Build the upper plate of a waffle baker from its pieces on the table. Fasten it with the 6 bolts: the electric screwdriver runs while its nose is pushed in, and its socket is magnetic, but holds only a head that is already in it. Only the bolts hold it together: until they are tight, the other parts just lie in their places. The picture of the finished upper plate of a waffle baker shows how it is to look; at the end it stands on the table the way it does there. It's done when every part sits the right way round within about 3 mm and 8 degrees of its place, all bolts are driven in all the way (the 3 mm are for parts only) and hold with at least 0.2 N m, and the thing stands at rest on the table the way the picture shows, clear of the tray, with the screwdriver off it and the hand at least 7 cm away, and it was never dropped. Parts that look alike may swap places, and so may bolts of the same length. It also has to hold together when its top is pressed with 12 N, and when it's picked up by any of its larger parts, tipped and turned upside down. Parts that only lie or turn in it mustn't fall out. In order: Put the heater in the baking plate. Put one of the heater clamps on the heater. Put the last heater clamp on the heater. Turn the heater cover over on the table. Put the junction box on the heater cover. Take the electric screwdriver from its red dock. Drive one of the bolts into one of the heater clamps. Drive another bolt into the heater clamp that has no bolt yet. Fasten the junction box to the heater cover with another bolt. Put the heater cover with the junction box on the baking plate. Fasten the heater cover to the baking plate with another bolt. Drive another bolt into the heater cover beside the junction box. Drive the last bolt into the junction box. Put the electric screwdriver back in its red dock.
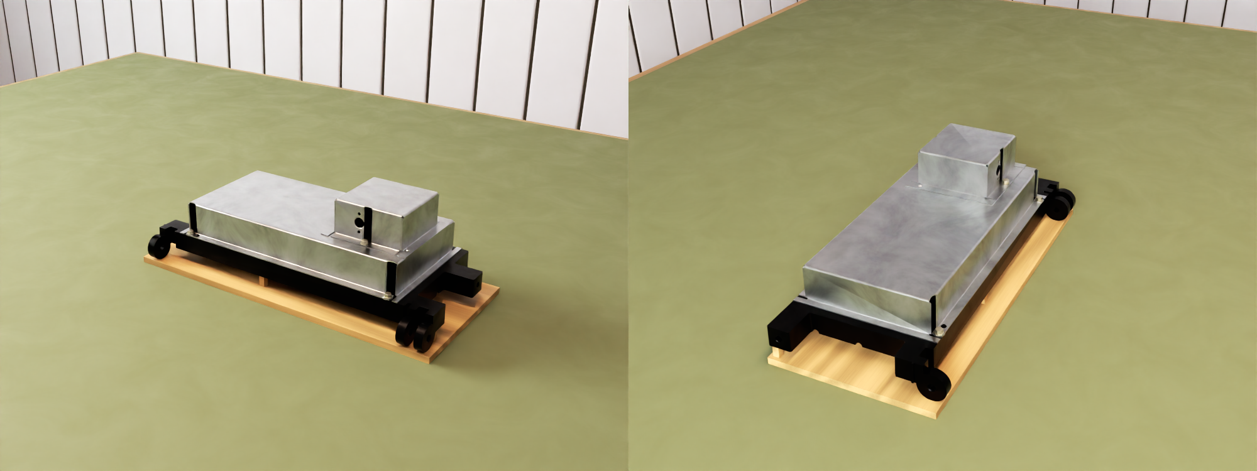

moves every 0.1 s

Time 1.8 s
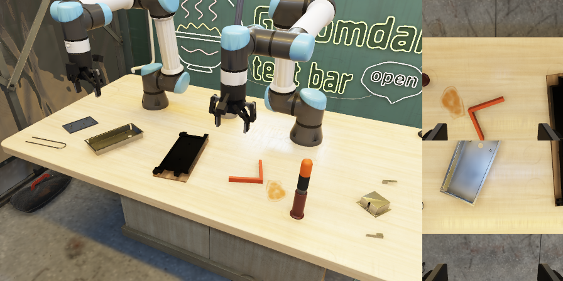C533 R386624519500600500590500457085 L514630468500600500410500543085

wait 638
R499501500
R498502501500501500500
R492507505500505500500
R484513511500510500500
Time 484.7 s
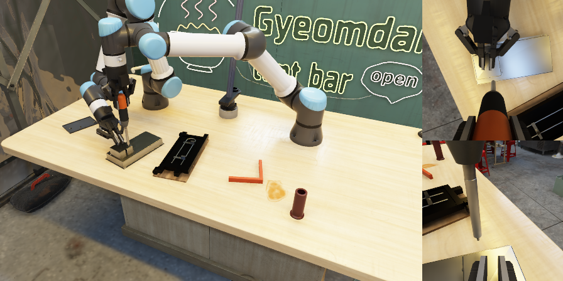C533 R402682530555551433422501437011 L413637523498600502572501569035

R501504498499502500500
R501503500 L499501500
hold
hold
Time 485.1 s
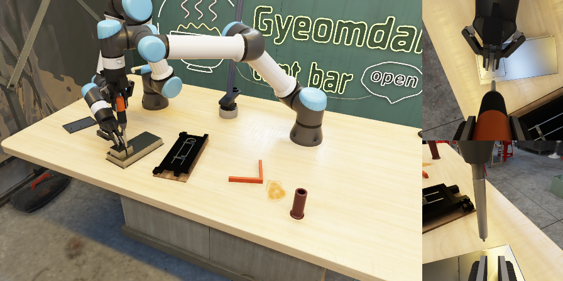C533 R402683529553550432421500438011 L412638522497600502571501570035

hold
hold
hold
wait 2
R500501500
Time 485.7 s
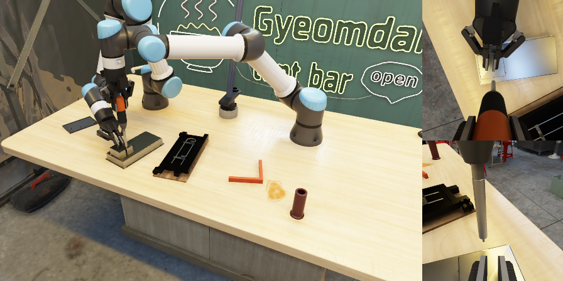C533 R402683529553550432421500438011 L412638522497600502571501570035

R500502500
R500502500
R500502500
R500503500
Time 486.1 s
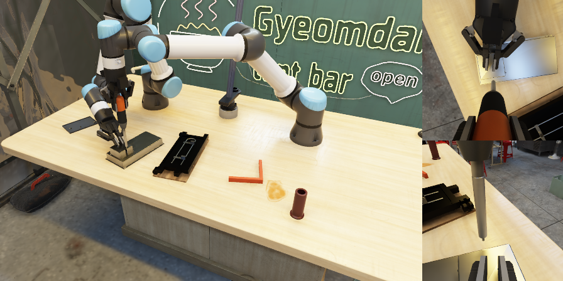C533 R402684529553550432421500438011 L412638522497600502571501570035

hold
hold
hold
hold
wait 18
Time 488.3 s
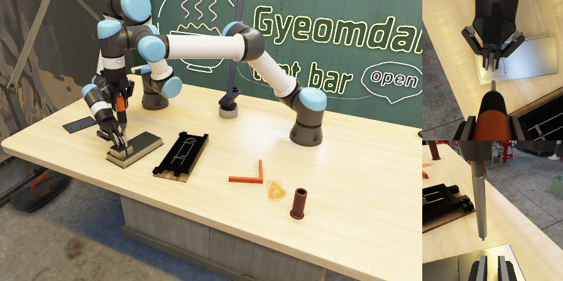C533 R402684529554549431421500438011 L412638522497600502571501570035

hold
hold
hold
hold
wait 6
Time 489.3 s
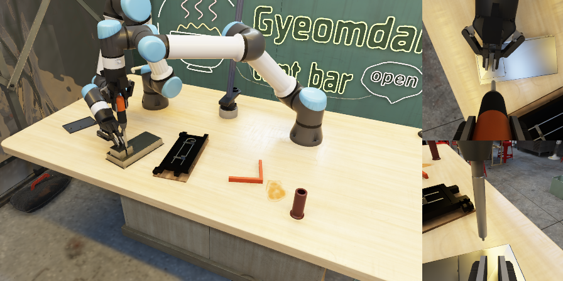C533 R402684529554549431421500438011 L412638522497600502571501570035

hold
hold
L501502500
L501507500
L500514500
